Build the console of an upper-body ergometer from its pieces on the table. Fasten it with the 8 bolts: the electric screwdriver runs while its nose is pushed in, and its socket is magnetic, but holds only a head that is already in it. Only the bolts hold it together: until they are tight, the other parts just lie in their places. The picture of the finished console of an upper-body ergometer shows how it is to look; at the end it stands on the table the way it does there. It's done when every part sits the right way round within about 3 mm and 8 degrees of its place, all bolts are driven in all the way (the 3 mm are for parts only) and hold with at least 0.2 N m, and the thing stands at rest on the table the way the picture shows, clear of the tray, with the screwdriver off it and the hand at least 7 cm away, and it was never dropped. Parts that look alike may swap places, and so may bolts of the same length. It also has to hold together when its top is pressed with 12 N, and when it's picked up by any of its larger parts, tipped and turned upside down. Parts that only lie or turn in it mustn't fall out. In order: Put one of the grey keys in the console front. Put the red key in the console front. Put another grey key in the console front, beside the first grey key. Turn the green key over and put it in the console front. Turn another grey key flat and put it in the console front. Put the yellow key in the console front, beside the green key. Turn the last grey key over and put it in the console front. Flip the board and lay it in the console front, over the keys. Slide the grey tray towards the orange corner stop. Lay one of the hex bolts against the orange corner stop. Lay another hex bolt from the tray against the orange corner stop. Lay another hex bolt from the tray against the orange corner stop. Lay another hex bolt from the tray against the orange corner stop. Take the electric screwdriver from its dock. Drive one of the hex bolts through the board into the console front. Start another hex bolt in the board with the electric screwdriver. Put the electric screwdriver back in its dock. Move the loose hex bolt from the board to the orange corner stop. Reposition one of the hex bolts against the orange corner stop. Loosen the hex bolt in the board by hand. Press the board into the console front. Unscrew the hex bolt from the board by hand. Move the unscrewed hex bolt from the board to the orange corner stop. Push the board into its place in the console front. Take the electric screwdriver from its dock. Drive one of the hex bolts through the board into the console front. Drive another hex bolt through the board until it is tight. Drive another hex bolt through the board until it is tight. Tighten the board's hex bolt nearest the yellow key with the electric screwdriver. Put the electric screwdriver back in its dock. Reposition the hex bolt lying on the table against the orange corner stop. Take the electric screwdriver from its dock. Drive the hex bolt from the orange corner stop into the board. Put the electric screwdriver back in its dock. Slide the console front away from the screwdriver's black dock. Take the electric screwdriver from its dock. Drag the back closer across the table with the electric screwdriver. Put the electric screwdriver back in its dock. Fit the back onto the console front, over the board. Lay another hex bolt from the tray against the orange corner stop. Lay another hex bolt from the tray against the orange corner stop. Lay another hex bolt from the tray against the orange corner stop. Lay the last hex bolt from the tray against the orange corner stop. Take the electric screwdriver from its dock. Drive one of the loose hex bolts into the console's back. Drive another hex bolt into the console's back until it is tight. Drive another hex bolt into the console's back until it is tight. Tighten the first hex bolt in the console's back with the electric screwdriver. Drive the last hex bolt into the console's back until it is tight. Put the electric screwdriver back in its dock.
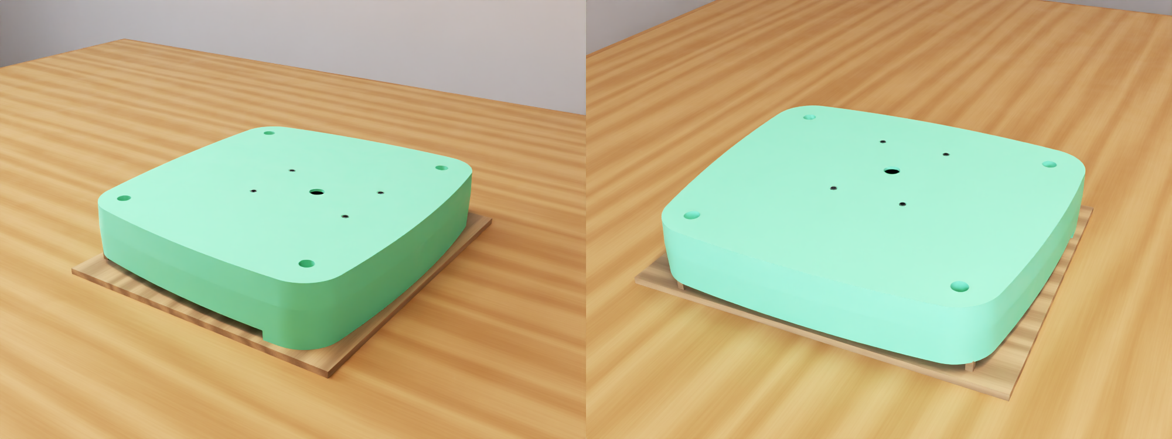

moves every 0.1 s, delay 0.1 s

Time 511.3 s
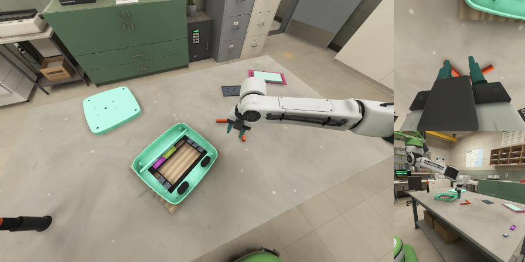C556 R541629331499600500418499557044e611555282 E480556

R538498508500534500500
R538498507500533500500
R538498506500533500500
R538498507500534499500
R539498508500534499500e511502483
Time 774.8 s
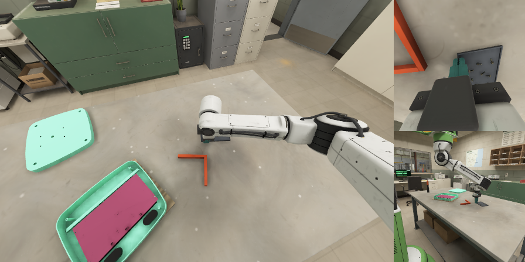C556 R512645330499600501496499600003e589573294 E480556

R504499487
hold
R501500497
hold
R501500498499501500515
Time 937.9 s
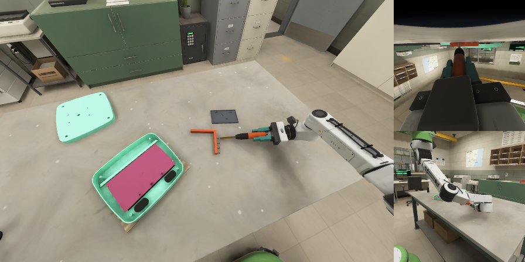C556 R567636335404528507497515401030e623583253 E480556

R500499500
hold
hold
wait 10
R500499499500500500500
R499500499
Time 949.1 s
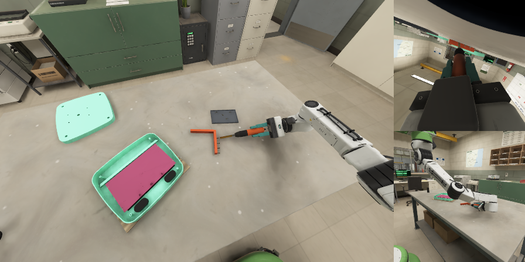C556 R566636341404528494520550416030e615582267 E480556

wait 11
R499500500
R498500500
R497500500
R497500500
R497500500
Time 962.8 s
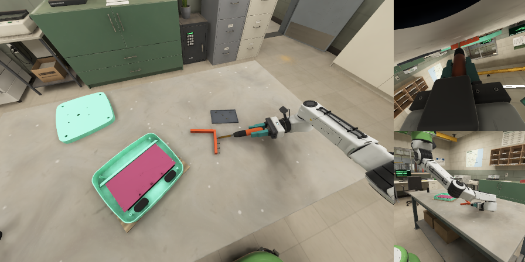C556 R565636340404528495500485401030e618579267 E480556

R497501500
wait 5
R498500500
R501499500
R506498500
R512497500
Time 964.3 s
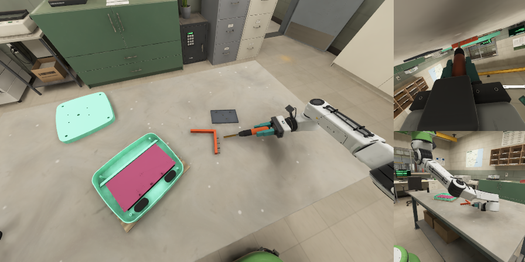C556 R571635340405529495500485401030e619578267 E480556

hold
hold
hold
hold
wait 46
R498499499504499501500
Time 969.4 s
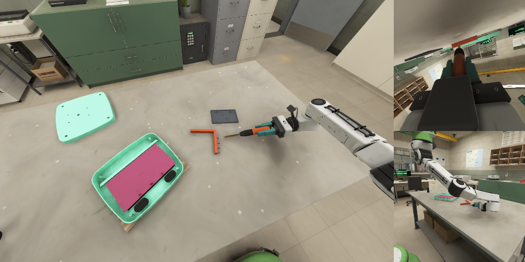C556 R572634340404529495500485401030e619577268 E480556

R495499498511498501500
R492500497518496502500
R490500496524495502500e501508488
R489500496524495502500
R492499497519496501500
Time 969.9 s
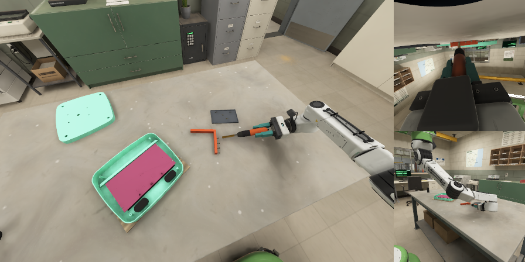C556 R568635339404529498506513401030e619580264 E480556

R495500498513497501500
R497499499
hold
hold
hold
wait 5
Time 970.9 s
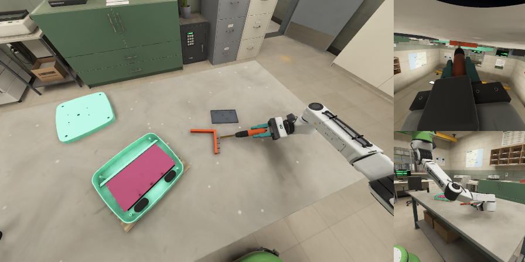C556 R567635339404528499509528405030e619583261 E480556

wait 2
R500500499
R501501499
R501501500
R500501500
R499501500
R500502500
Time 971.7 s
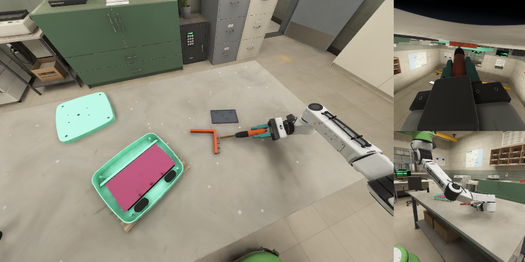C556 R567636339404528499509528405030e619583261 E480556

R500502501
R500499500
hold
hold
hold
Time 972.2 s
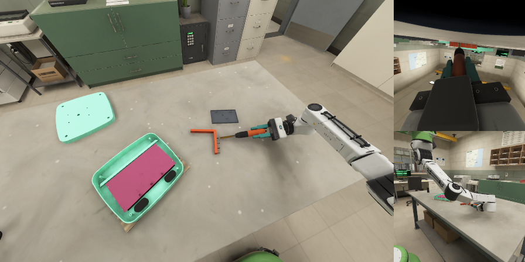C556 R567636339404528499509528405030e618583262 E480556

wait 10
R499500500
R498500500
R497500500
R497500500
R496500500
R497499500
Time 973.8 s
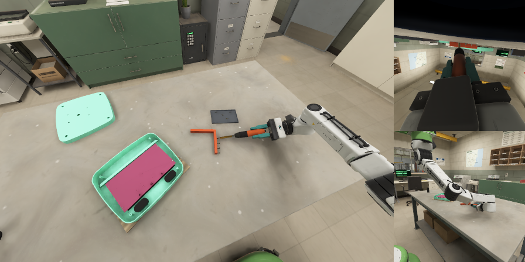C556 R566636339404528499509528405030e618584262 E480556

R497499500
R497499500
R497499500
hold
R498499500
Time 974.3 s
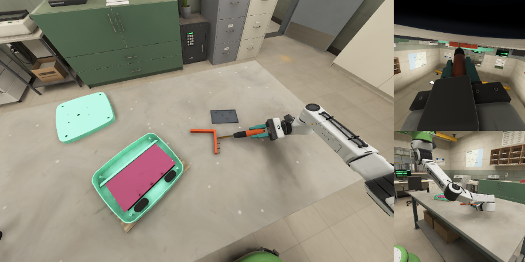C556 R564636339404528499510528405030e618584261 E480556

hold
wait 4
R500499500
R504498500
R509496500
R515495500
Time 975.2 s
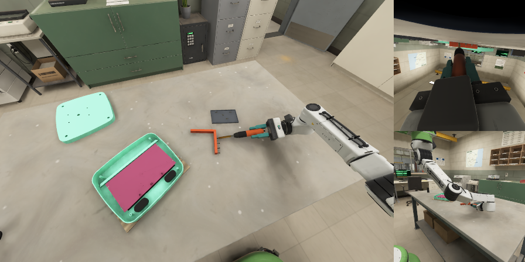C556 R565636339404528499510528405030e618584261 E480556

R517495500
R516495500
R511496500
R505497500
hold
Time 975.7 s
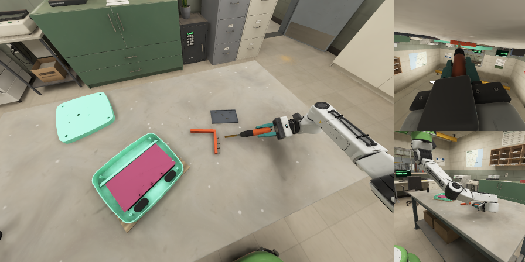C556 R572634339404528499509528405030e619582262 E480556

hold
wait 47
R499499500499501500500
R496500501495501500500
R492501502491501500500
R489501502488502500500
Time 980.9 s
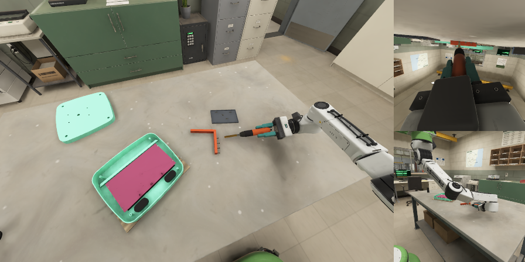C556 R571634339404529498509524403030e620582262 E480556

R489501502488502500500
R491500502490502500500e499495508
R493500501492501501500
hold
R499499500
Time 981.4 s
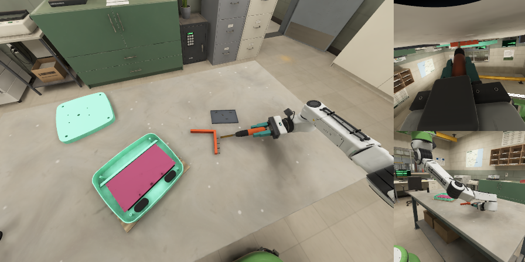C556 R567635340404528496506506400030e618580266 E480556

R500498500500500500500
hold
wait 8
R500500500
R500501500
R500501499
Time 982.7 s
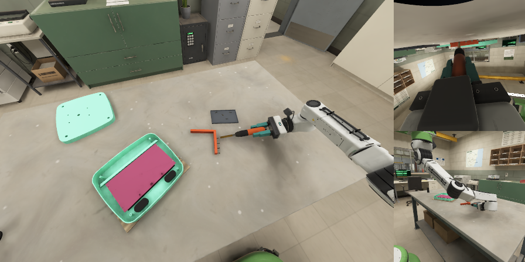C556 R567635340404529496506506400030e618580266 E480556

R500501499
R500501499
R500499500
hold
hold
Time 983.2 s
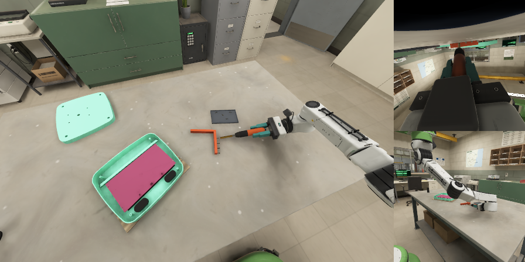C556 R567636340404529496506506400030e618581266 E480556

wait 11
R500500500
R499500500
R498500499
R497500499
R497499499
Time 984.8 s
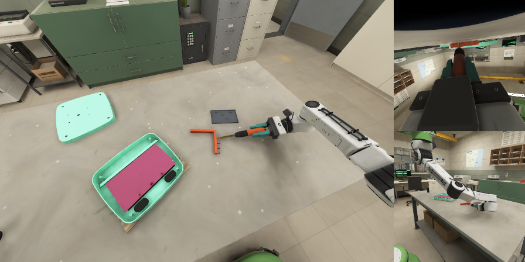C556 R566636340404529496506506400030e618581266 E480556

hold
R498499500
R498499500
R497499499
R497500499
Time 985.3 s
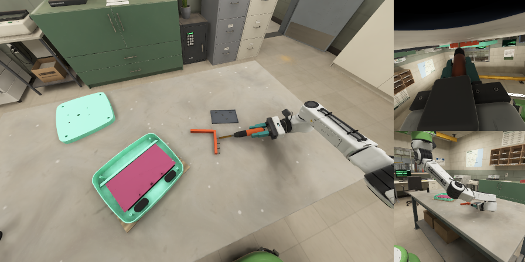C556 R565636340404529496506506400030e618581265 E480556

R498500499
R498500500
hold
hold
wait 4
R501499499
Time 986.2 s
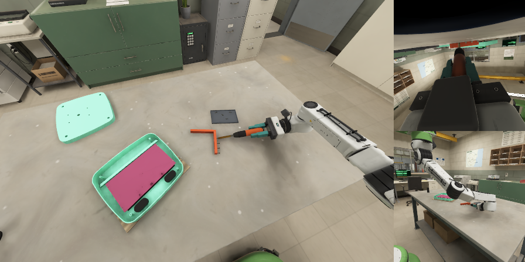C556 R564636340404528496506506400030e618581265 E480556

R505498499
R511497500
R516496502
R517495502
R515494501
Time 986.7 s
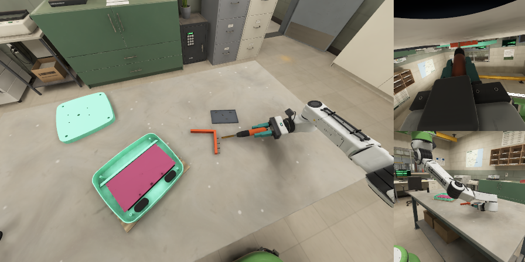C556 R569636340404529496506506400030e618580266 E480556

R510495501
R505497500
hold
hold
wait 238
R498499499497501501500
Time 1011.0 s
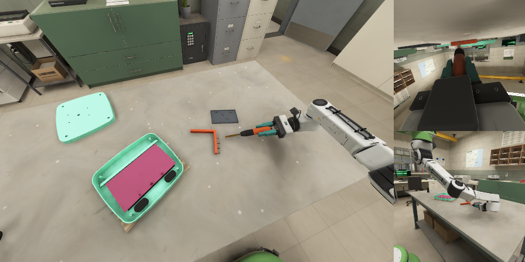C556 R573634340404529496506506400030e619579266 E480556

R495500498491504501500
R492501497484507500500
R489501497479509500500e507497492
R488500497479509500500
R490500496482508500500
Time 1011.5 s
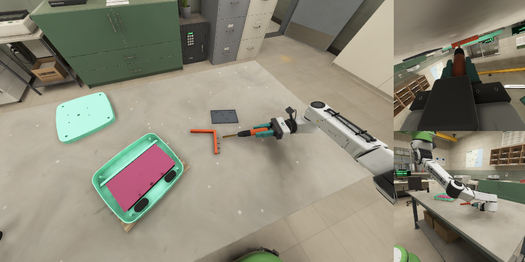C556 R569635339404528499496482402030e620579264 E480556

R493499497488505500500
R497499498494502501500
hold
hold
hold
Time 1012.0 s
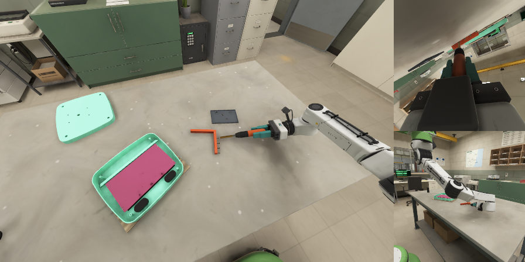C556 R567635338404528501490467406030e622579262 E480556

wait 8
R500500499
R500501499
R500502499
R500502500500500500500
R500501500
R500501499
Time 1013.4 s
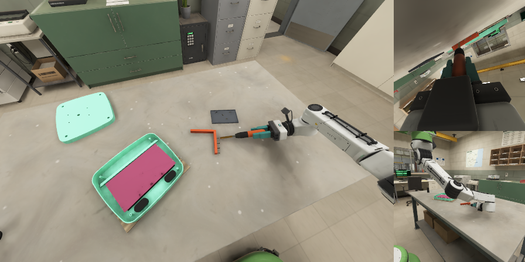C556 R567636338404528501490467406030e622579262 E480556

R500499500
hold
hold
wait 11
R499500499
R498500499
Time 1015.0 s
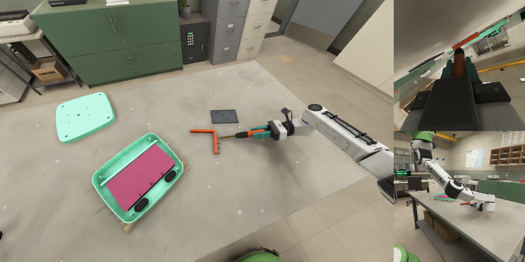C556 R567636338404528501490467406030e622579262 E480556

R497501499
hold
R497500500
R496500500
R496500500
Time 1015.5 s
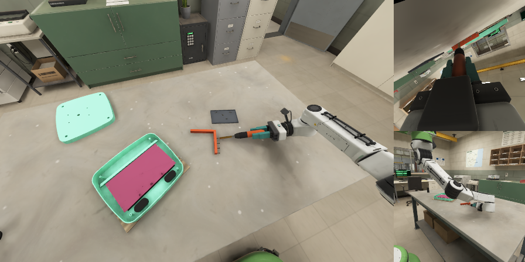C556 R566636338404528501490467406030e621580262 E480556

R497500500
R497500500
R497500500
R497500500
hold
